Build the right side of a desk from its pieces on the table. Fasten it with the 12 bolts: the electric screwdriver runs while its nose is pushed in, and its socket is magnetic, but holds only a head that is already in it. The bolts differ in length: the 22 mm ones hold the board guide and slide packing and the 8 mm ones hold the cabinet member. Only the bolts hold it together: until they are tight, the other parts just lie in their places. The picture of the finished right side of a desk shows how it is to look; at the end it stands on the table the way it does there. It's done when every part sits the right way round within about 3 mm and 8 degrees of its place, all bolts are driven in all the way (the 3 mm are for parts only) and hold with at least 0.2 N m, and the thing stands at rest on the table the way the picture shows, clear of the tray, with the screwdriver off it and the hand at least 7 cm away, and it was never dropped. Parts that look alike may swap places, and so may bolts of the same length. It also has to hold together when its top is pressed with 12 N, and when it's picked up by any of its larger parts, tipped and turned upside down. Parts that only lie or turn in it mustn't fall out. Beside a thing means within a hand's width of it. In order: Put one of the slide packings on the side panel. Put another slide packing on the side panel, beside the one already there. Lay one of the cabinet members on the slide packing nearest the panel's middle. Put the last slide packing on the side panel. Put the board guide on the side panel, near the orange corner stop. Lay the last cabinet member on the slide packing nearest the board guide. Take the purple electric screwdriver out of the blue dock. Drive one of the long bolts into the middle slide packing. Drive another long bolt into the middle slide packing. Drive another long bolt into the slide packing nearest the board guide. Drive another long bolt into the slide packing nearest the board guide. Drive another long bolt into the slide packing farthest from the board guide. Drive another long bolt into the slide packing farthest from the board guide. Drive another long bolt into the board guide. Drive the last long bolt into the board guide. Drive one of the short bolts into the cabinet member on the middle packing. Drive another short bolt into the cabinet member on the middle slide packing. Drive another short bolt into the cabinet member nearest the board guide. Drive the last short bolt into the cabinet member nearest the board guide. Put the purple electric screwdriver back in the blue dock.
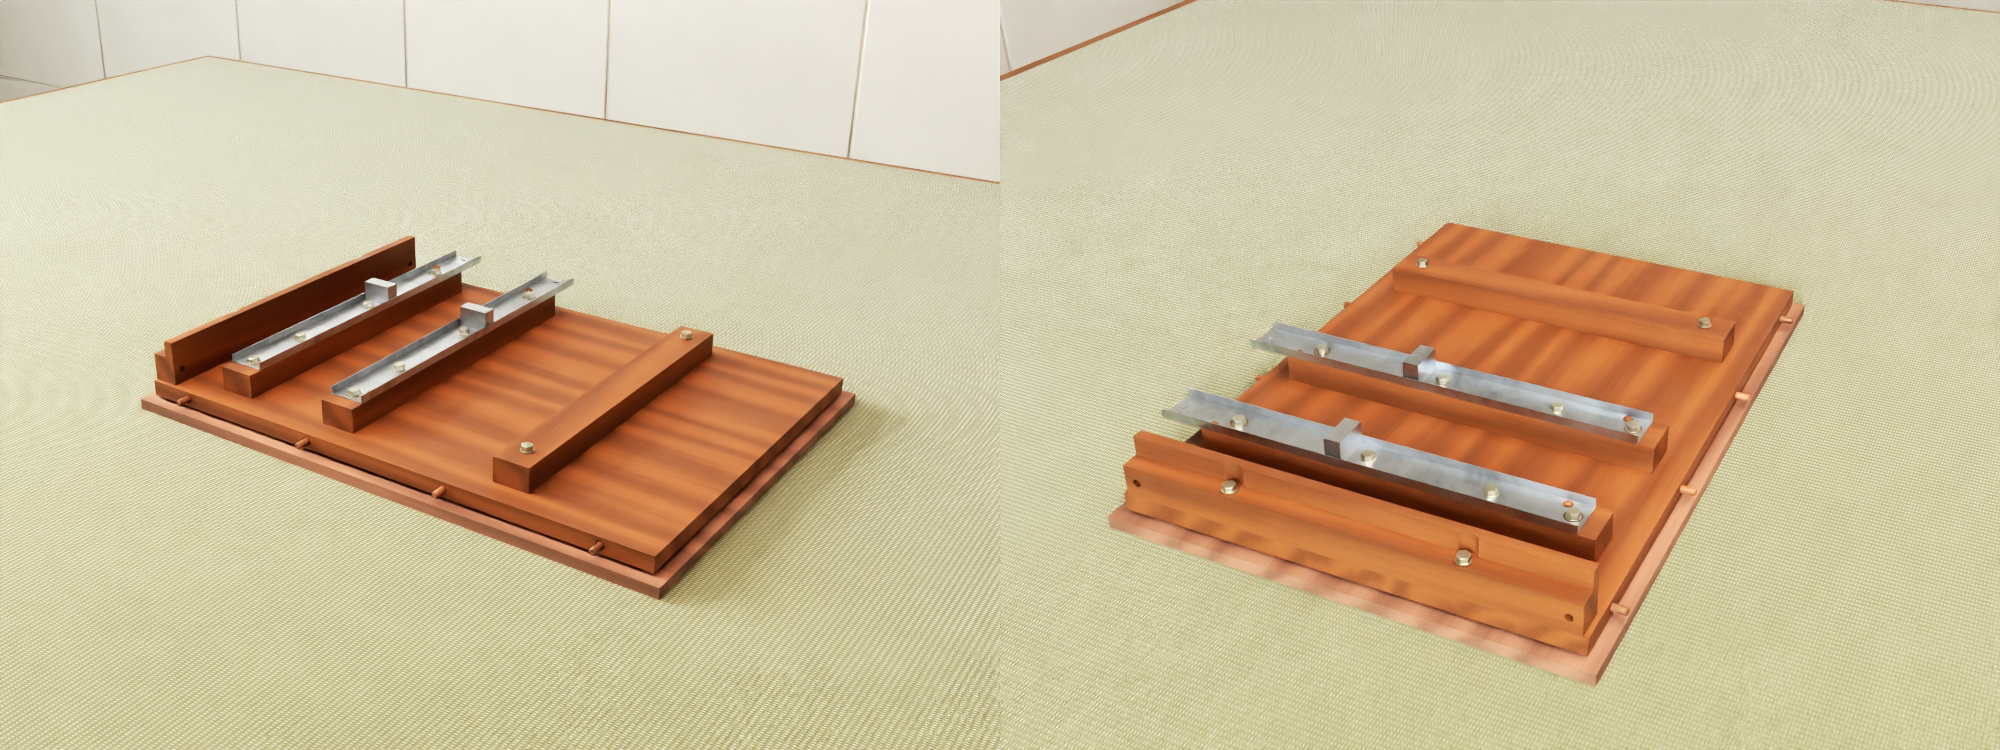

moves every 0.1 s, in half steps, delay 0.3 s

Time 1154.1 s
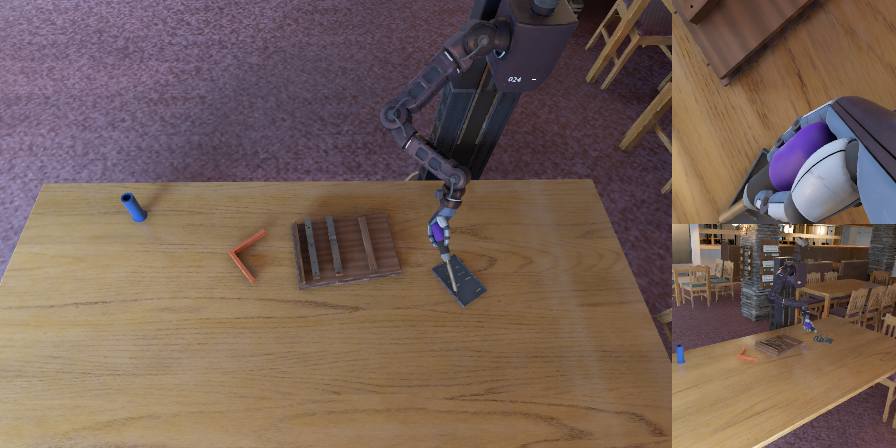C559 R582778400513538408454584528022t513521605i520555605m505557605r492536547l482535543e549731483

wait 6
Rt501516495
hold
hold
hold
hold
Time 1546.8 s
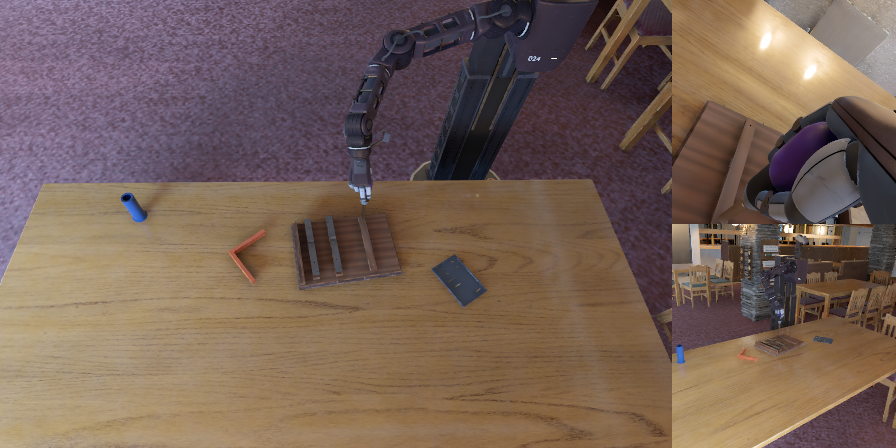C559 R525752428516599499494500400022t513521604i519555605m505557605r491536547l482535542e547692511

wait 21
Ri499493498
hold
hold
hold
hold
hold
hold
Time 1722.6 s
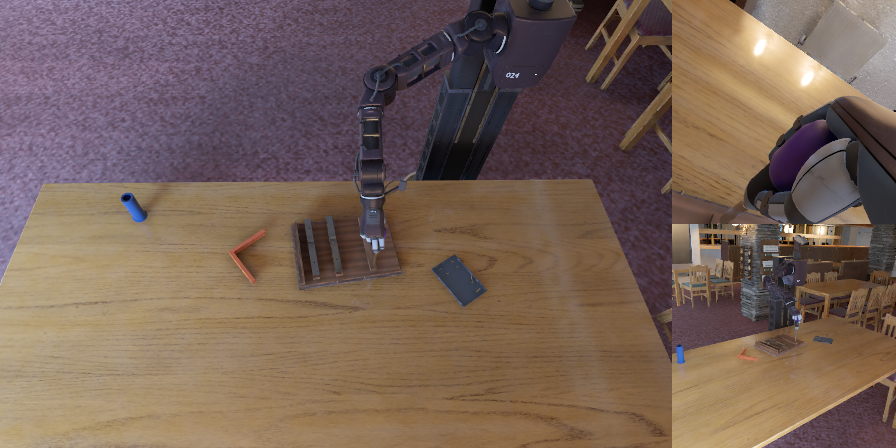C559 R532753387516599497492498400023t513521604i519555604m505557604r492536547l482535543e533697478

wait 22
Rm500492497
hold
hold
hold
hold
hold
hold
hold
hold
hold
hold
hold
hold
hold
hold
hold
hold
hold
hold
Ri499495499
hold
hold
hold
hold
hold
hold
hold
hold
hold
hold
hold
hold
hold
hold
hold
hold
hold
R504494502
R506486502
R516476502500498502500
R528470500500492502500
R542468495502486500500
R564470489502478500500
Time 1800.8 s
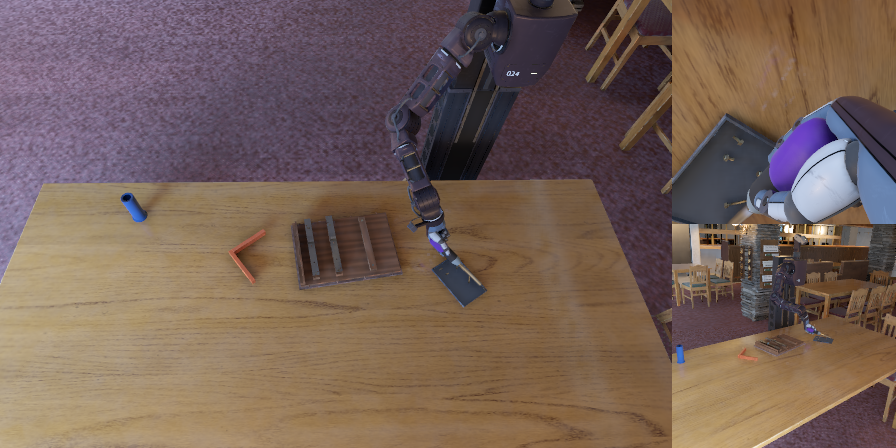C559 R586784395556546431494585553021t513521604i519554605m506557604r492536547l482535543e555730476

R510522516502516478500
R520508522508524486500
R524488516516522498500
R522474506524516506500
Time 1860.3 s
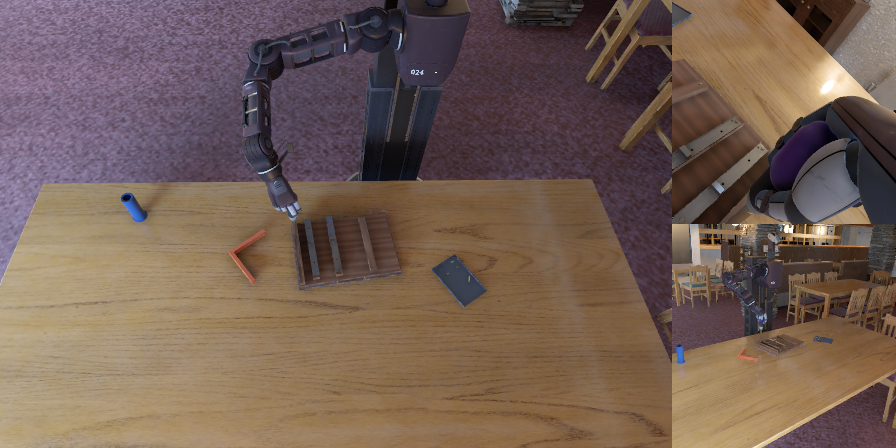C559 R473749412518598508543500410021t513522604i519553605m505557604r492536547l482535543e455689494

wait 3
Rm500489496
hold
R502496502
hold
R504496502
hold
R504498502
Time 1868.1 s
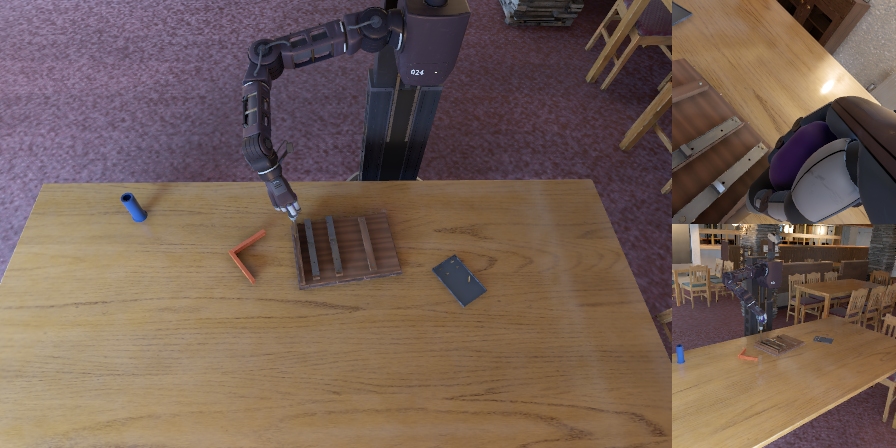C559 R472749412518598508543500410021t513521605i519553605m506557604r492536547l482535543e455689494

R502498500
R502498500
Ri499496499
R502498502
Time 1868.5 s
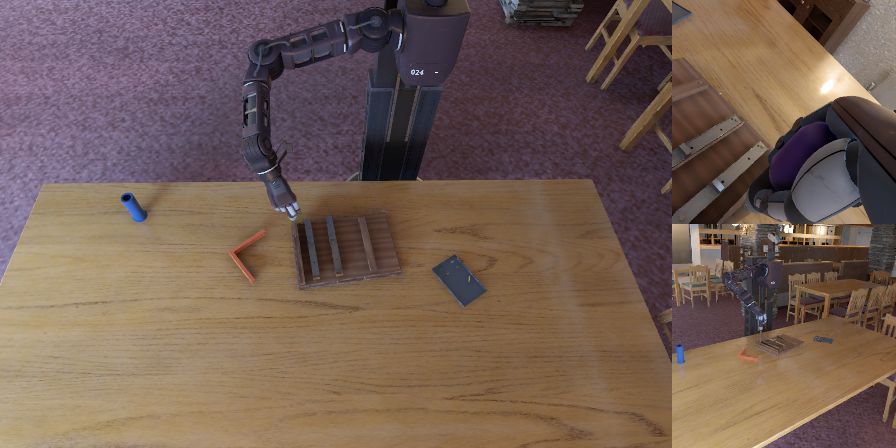C559 R472749412518598508543500410021t513521605i519553605m506557604r492536547l482535543e455689493

R504498502
R506498502
R506498502
hold
hold
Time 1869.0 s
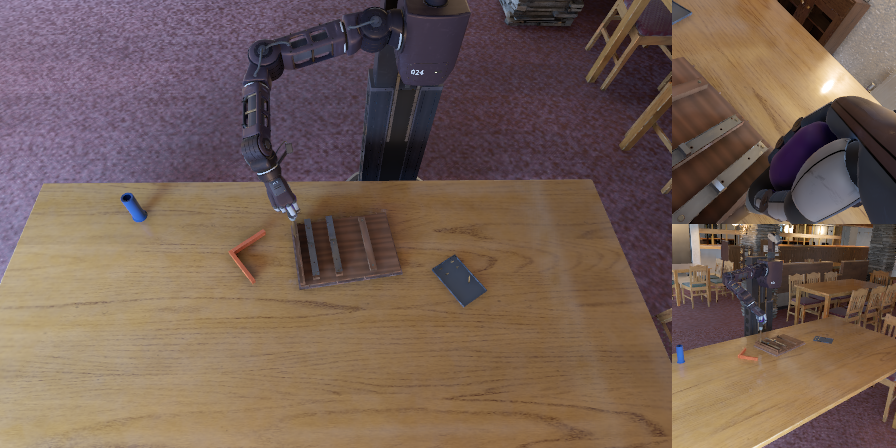C559 R472750412518598508543500410021t513521605i519554605m506557604r492536547l482535543e455689493

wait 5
R502498502
R504500502
R504502502t499517495
R502504502
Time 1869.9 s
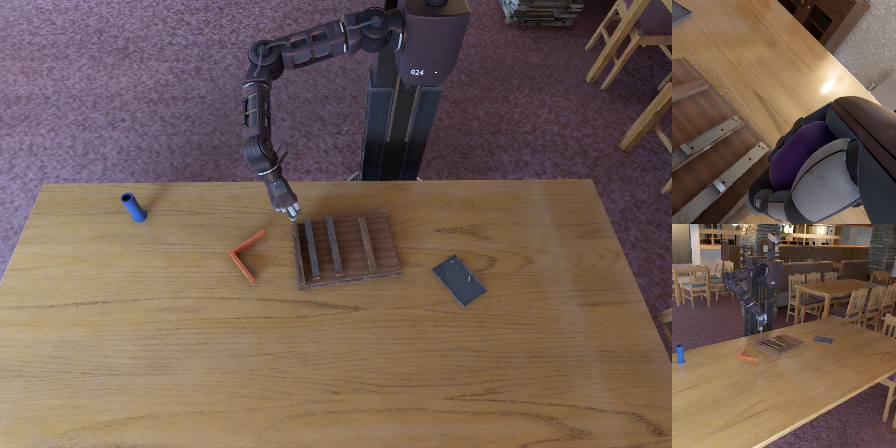C559 R473750412518598508543500410021t513521605i519554605m506557604r492536547l482535543e455689494

R502506502
R502506502t500517495
R504506502
R502506502
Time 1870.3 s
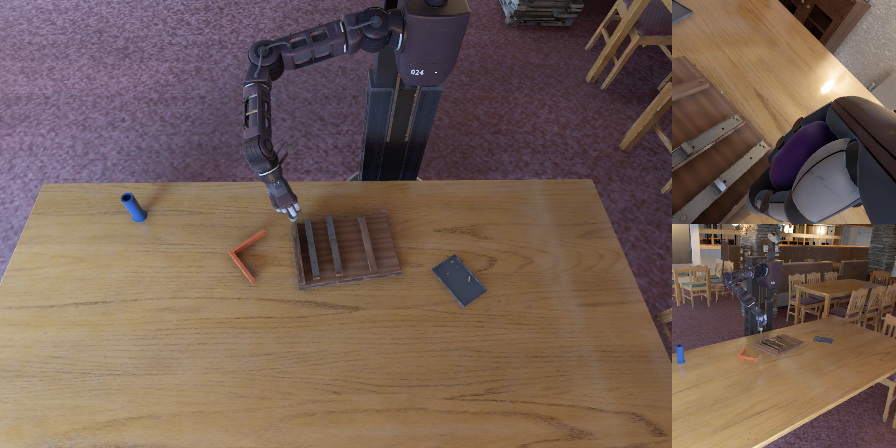C559 R473751413518598508543500410021t513522605i519554605m506557604r492536547l482535543e455690493

R502504500
R502502500t501517495
R502496502
R502496502
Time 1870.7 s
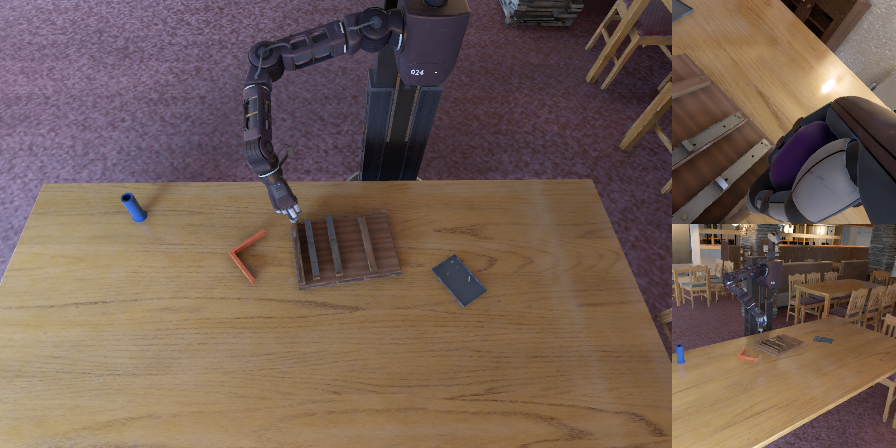C559 R473753413518598508543500410021t513522604i519554605m506557604r492536547l482535543e455690493

hold
Rm499488495
hold
hold
hold
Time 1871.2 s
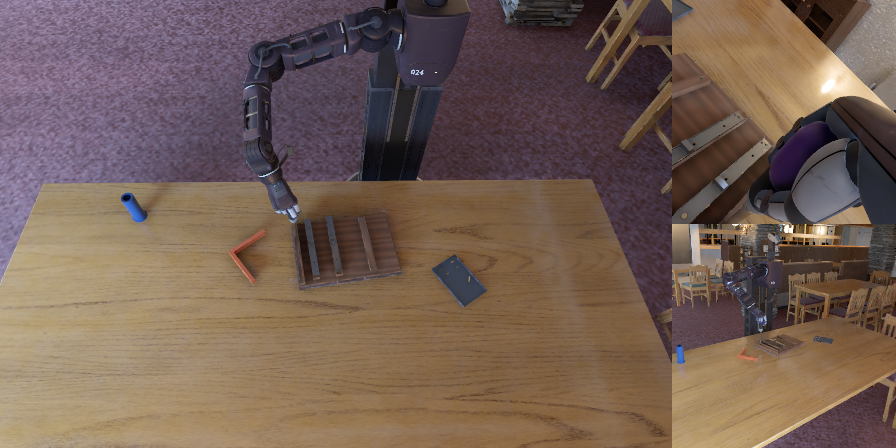C559 R473753413518598508543500410021t513522605i519554605m506557604r492536547l482535543e455690493

hold
hold
hold
hold
hold
hold
hold
hold
hold
hold
Rt500517495
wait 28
R502500502t501524492i499492497m499485493
R502504502t502527490i499490497m499483492
R502508500t502529489i499489497m499482492
R502512500i499490497
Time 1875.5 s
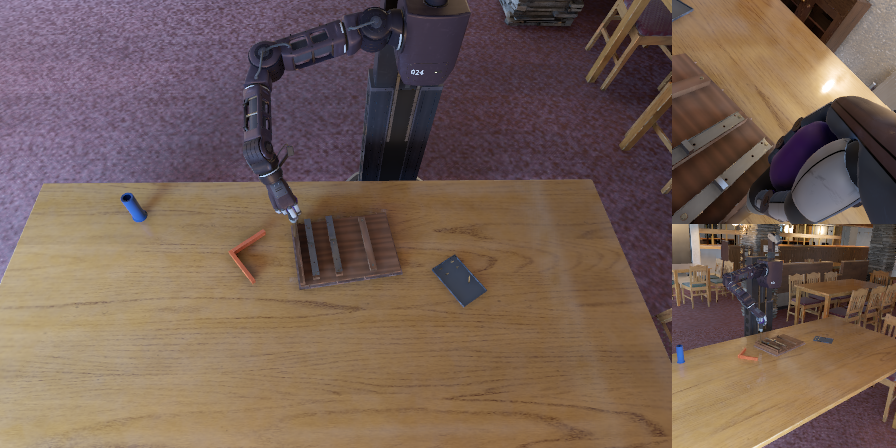C559 R473753413518598508543500410021t513522605i519553605m505557604r492536547l482535543e455690493

R502516500500502500500
R500518502
R500520502
R500522502t501529489
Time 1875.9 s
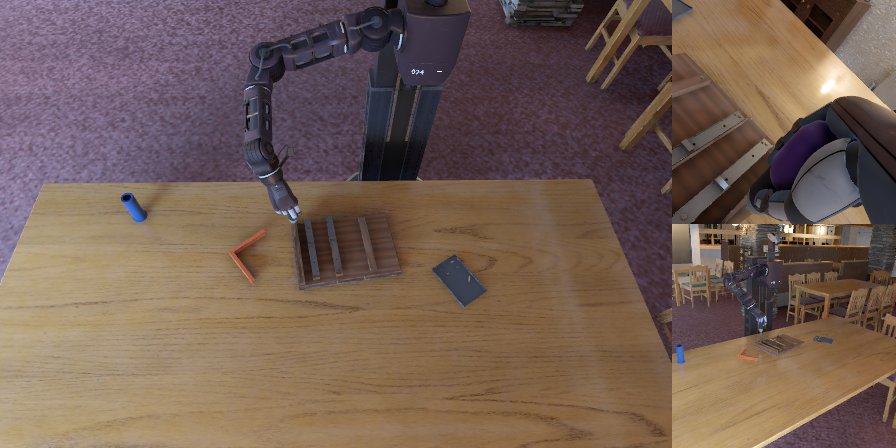C559 R473754412518598508543499410020t513522605i519552605m505556604r492536547l482535543e455691493

R502526502
Rt502530488i499489496m499486496
R500526502
R500526502
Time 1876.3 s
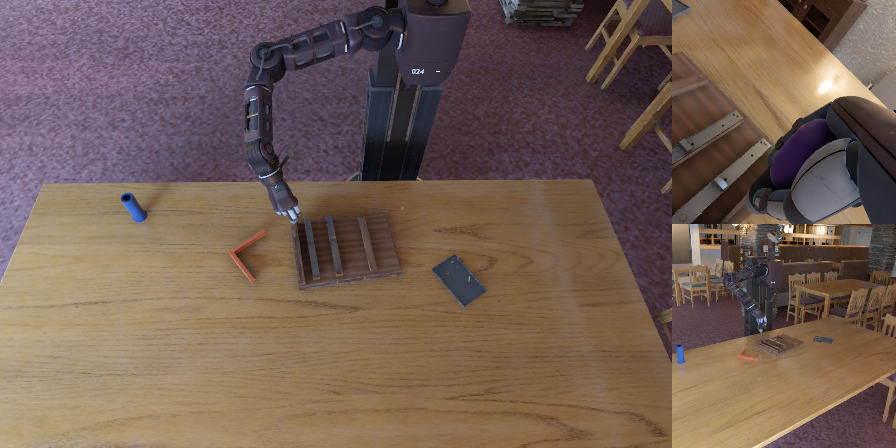C559 R473754412519598507542498409020t515522605i519552605m505556603r492536547l482535543e456691492

R500526502504500500500
hold
hold
hold
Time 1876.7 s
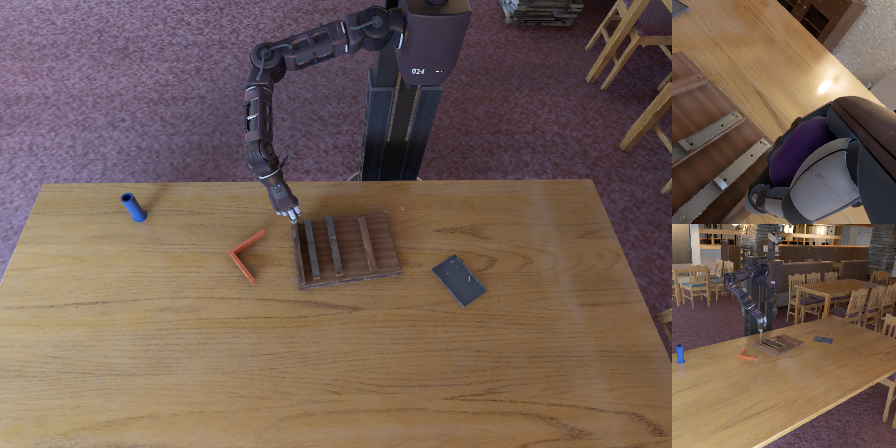C559 R473755412519598507542498409019t518523604i520552605m504556604r492536547l482535543e456691492

R502526504502502502500
hold
R502526504
R500526502504500500500
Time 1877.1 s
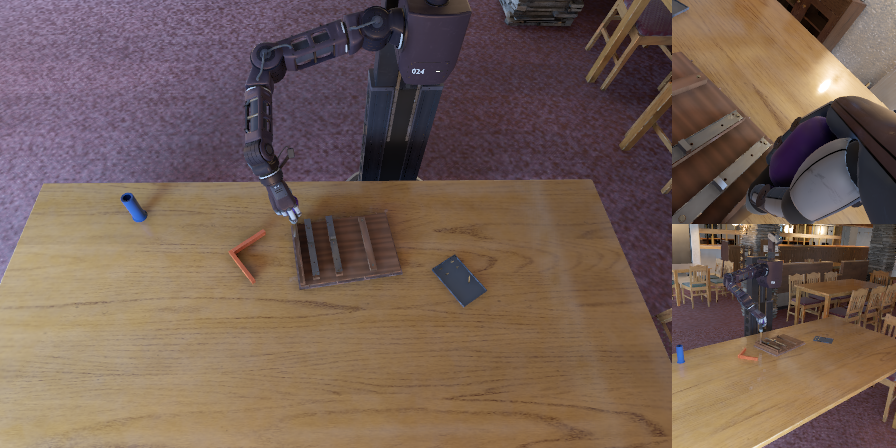C559 R473755412519598506541498409019t518523604i520552605m504555604r492536547l482535543e456691492

hold
R500526502
hold
hold
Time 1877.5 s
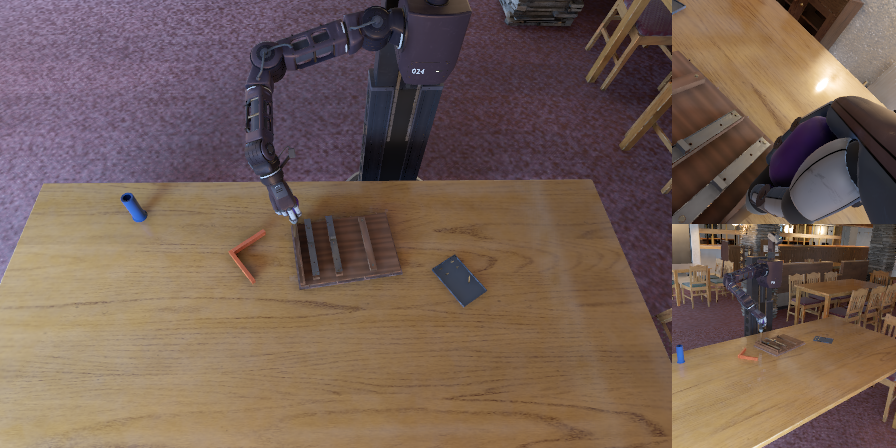C559 R473755412519598506541498409019t518523604i520552605m504555604r492536547l482535543e455691493

hold
R502526502
R500526502504500500500
R500526502
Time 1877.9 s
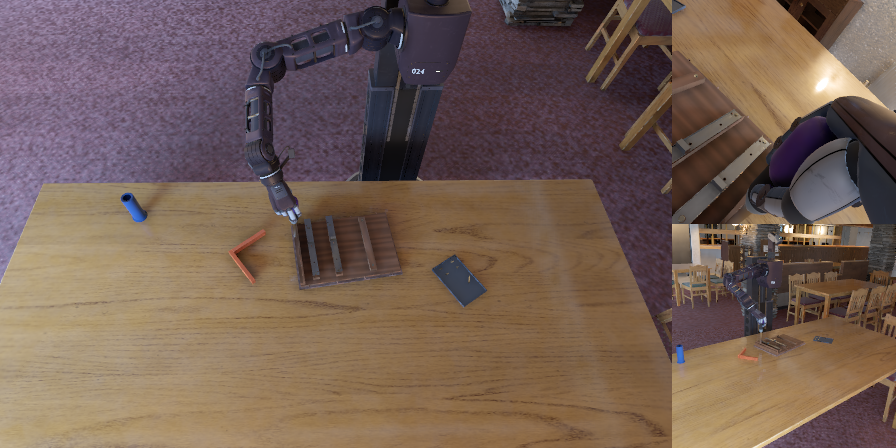C559 R473755412519598506541498409018t518523604i520552605m504556604r492536547l482535543e455691493

hold
R502526504502500502500
hold
R502526504
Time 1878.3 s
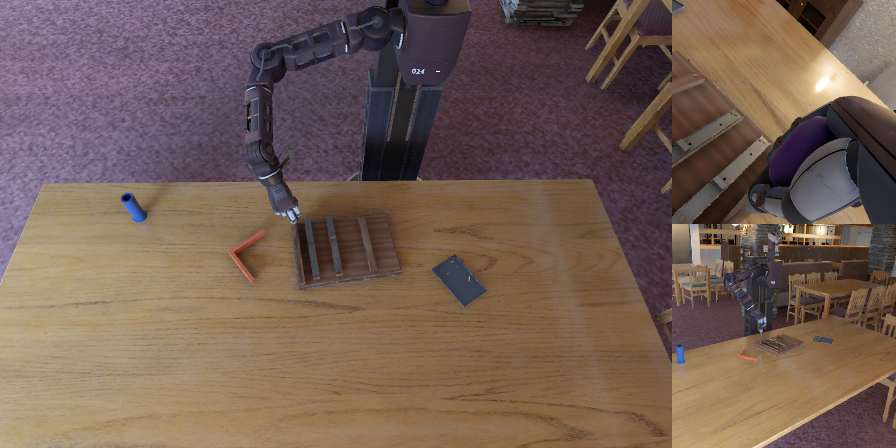C559 R472755412519598506540498408018t518523604i520552605m504555604r492536547l482535543e456691492

R500526502504502500500
hold
R502526502
hold
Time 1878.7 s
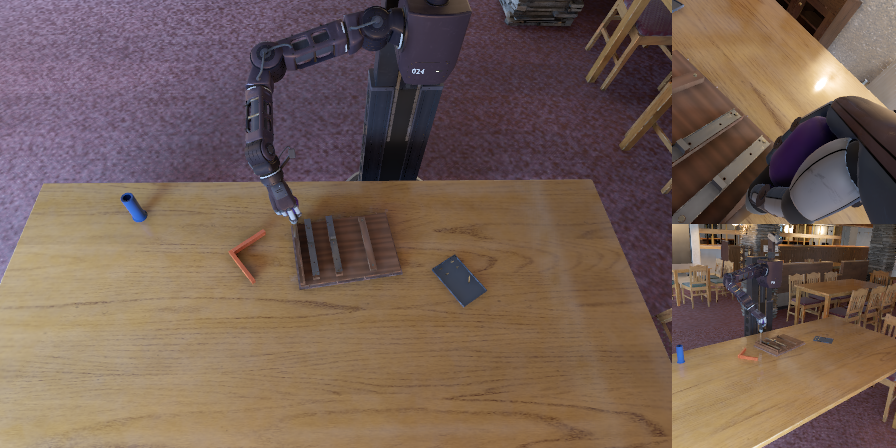C559 R473755412519598506539498408018t518523604i520552605m504555604r492536547l482535543e455691493

R502526502
hold
hold
R502526502
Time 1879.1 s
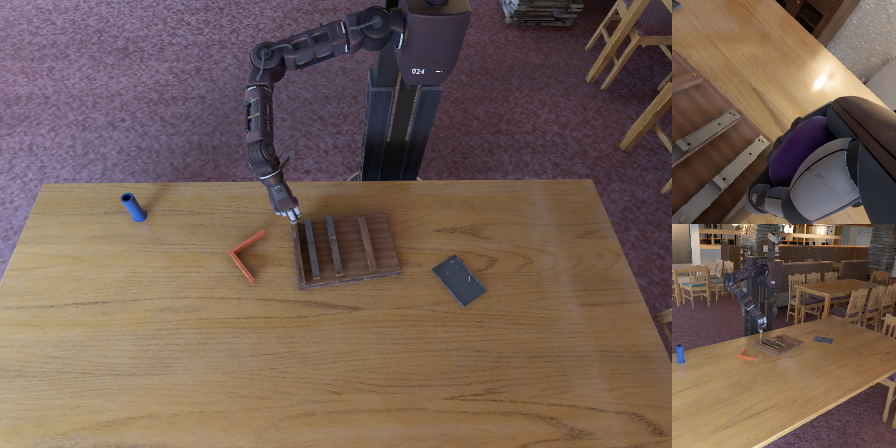C559 R473755412519598506539498408018t518523604i520552605m504555604r492536547l482535543e455691493

hold
hold
R500526502504502500500
hold
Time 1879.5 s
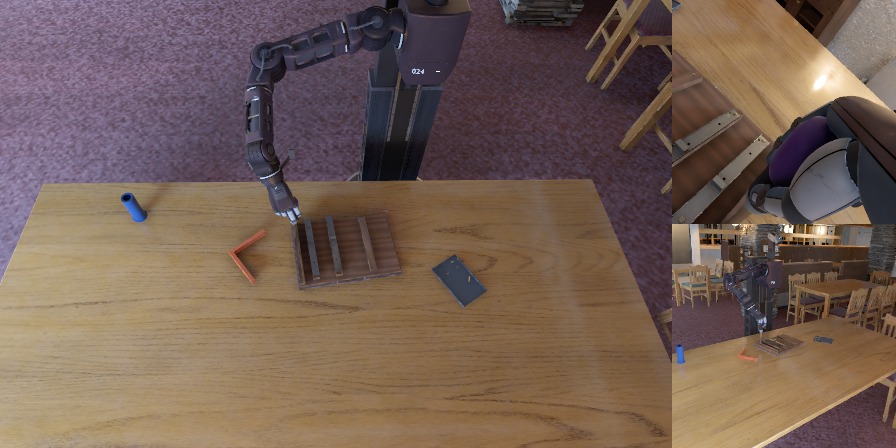C559 R473755412519598506539498408018t518523604i520552605m504555604r492536547l482535543e456691493

R502526502
R504526504502500502500
hold
R502526504
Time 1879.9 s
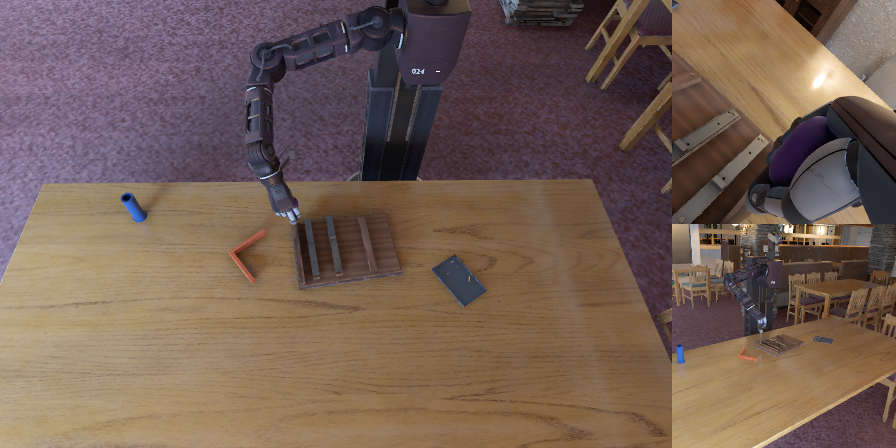C559 R472756412519598506538498407018t518523604i520552605m504555604r492536547l482535543e456692493

hold
hold
R500526502504500500500
hold
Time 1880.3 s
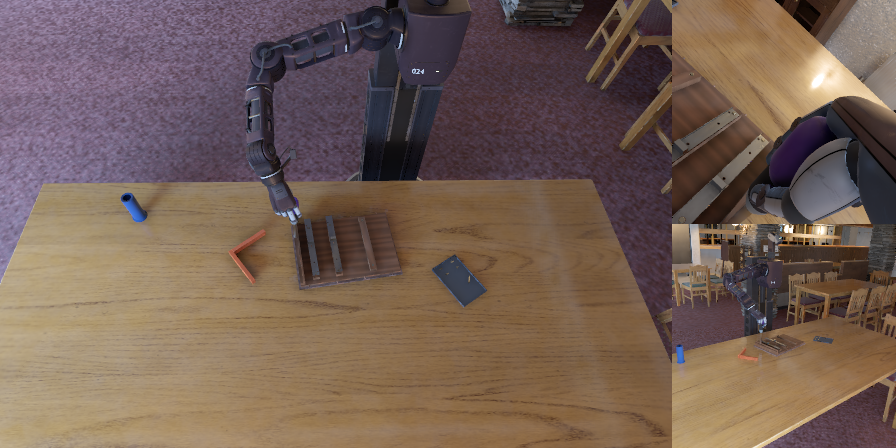C559 R473756412519598506538498407018t518523604i520552604m504555604r492536547l482535543e455691493

hold
hold
hold
R504526504502502502500
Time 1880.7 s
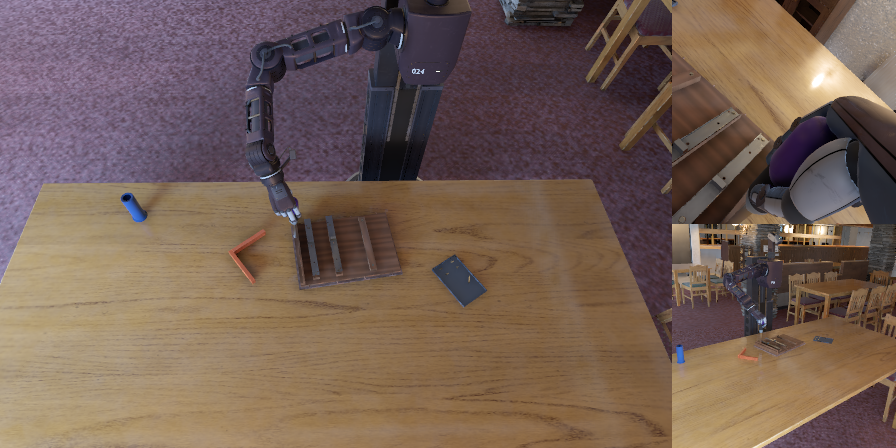C559 R473756412519598506537498407018t518523604i520552604m504555604r492536547l482535543e455691493

hold
hold
R500524500504500500500
R500524500
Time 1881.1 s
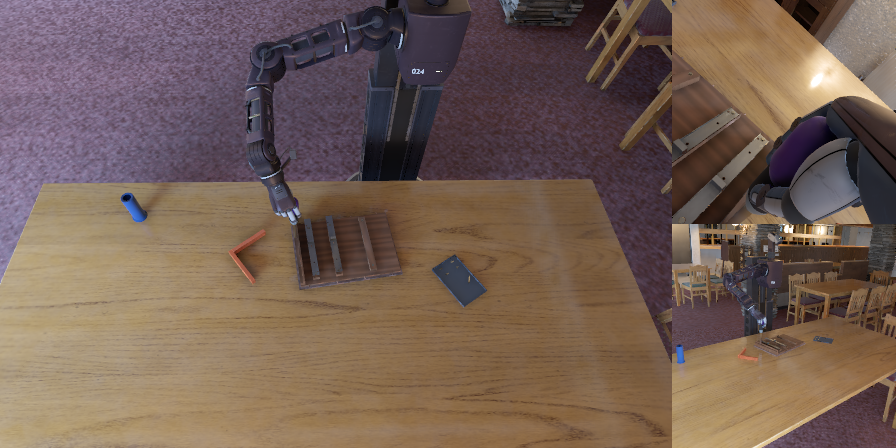C559 R473756412519598505536498407018t518523604i520552604m504555604r492536547l482535543e455691493

hold
hold
hold
R500500496500500500500
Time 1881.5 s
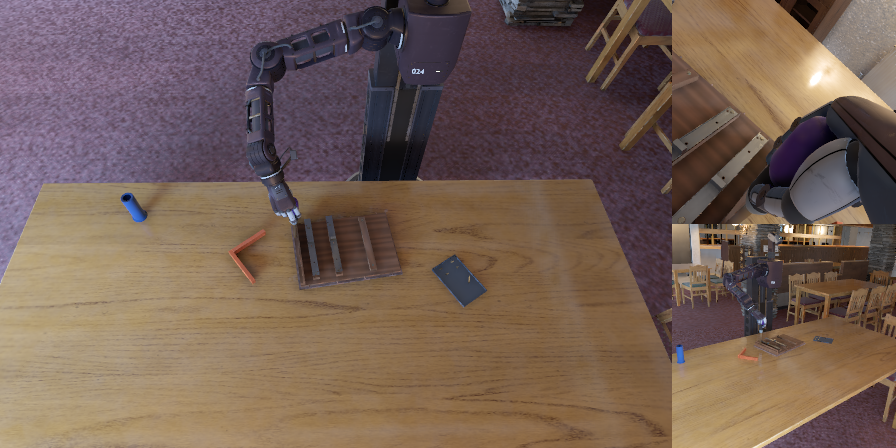C559 R473756412519598506536499407016t516523604i520548603m504555604r491537547l482535543e455691493

hold
R500502496
hold
hold
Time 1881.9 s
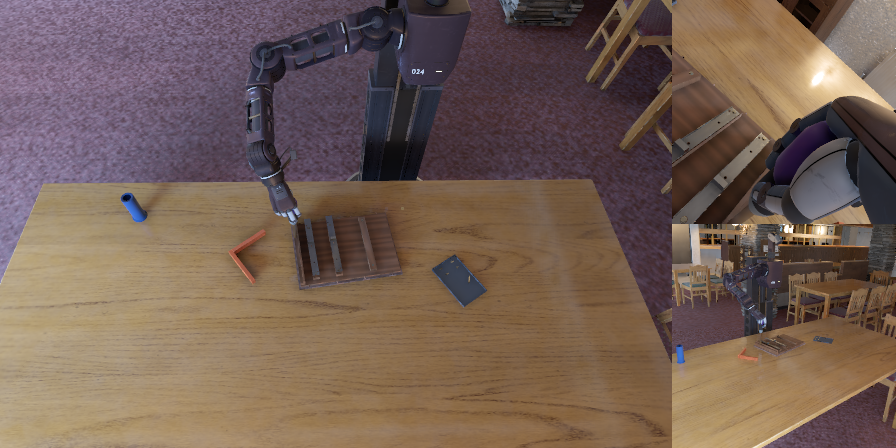C559 R473756412520598506537499407015t518524604i520549604m504555605r491536547l482535543e455691493

Ri498495498
Ri498494497m500486494
Ri498493497
Rt498526489i499493497m500487494
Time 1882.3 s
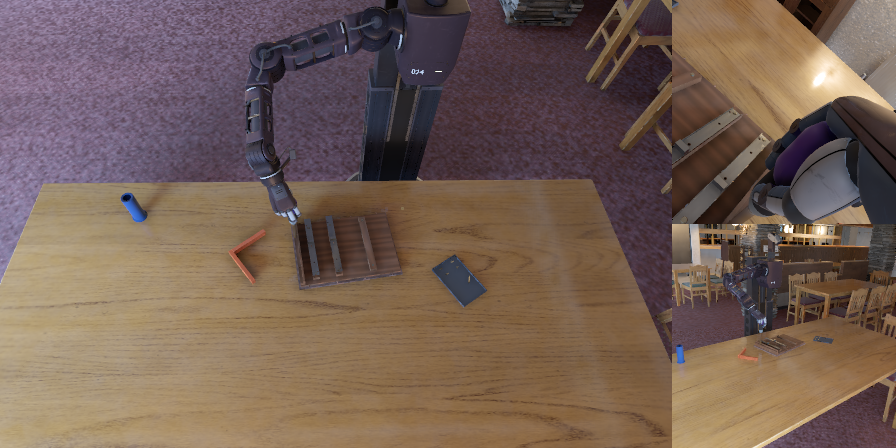C559 R473756412520598507537499407015t518524604i520549604m504555605r491536547l482535543e455691493

R500502500t498523491i499495498m500489495
Rt498517494i499496499m500492497
R500502500t499506498i499499499m500497499
R502502500t500499500i500501500m500501500
Rt500497500i500503500m500503500
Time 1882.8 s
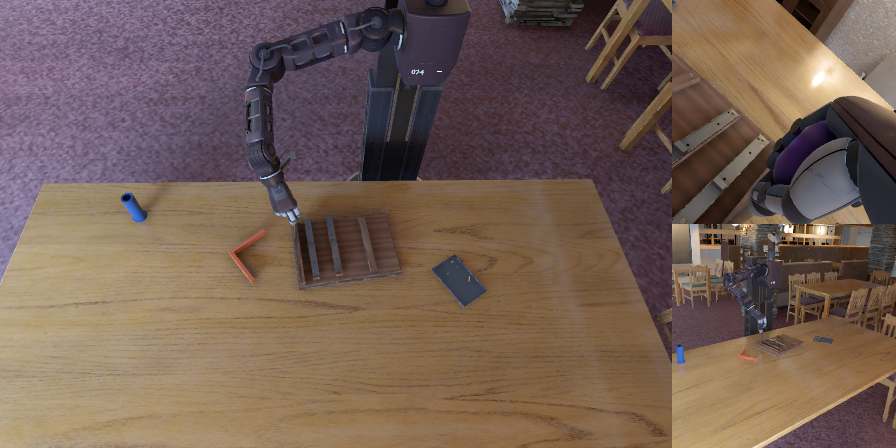C559 R473755412520598507537499407016t518524604i520549604m505556605r491536547l482535543e455691493

Rt500496500i500504500m500504500
hold
Rm499500500
Rm500499500
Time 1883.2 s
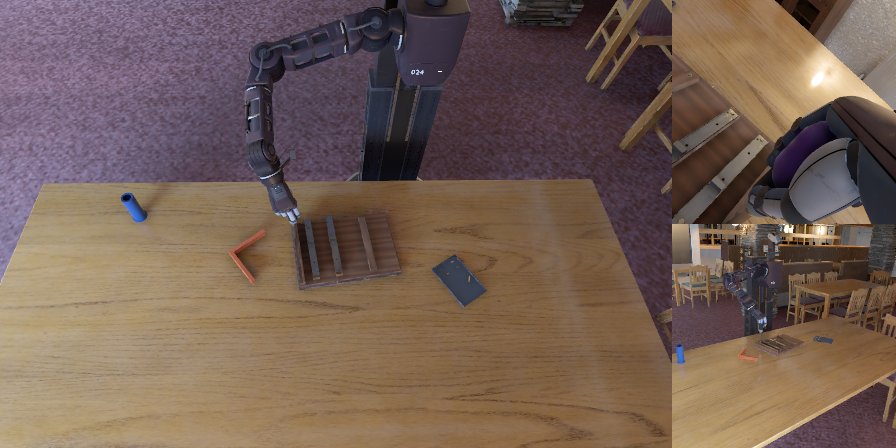C559 R473755412519598506536499407023t519520604i520553604m505559605r492536547l482535543e455691493

Rt498496500i500504501m500502500r500499501l500500501
Rt495496500i500506501r500498504l500500503
Rt494497500i500506501r500499504l500499503
Rt494499500m501501500r500499508l501498505
Rt496500500i500503500m501501500r500499508l500499503
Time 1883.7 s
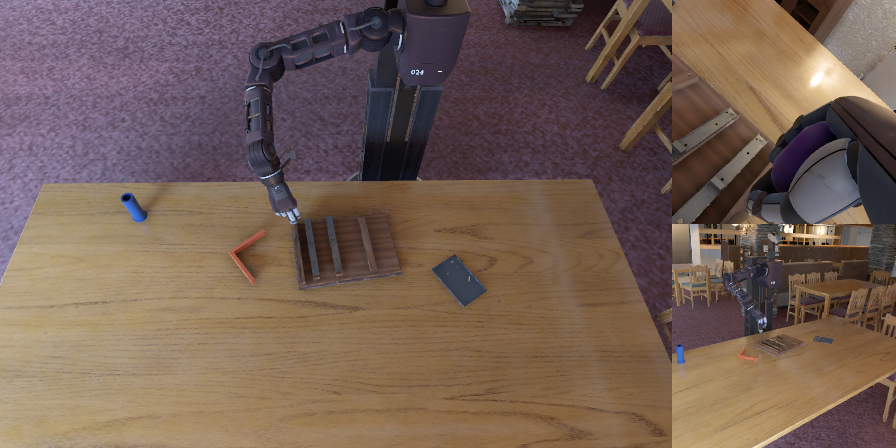C559 R473755412519598506536499407031t517516604i520558605m505561605r492535548l481535544e455691493

R502504502500500502500t497500500i500502500r500500508
R500504500498500506500r500501506l500500501
R500504500498500508500t499501500l501499502
R502504500498500506500t500501500r500500502
